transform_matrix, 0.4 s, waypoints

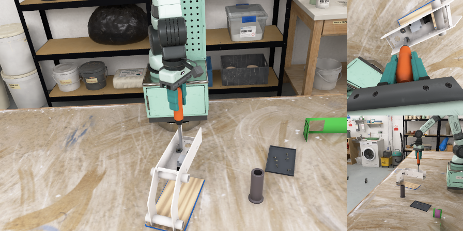R 378 25 1068, -1 0 -100, 84 -54 0, 29. Camera 1247 88 1579, -84 -8 -54, -4 100 -8
matrix: 0.542 0.840 -0.006 0.378 0.840 -0.542 -0.003 0.025 -0.006 -0.003 -1.000 1.068; gripper: 0.029

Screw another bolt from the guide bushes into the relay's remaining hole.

matrix: 0.542 0.840 -0.007 0.378 0.840 -0.542 -0.003 0.025 -0.007 -0.004 -1.000 1.066; gripper: 0.000
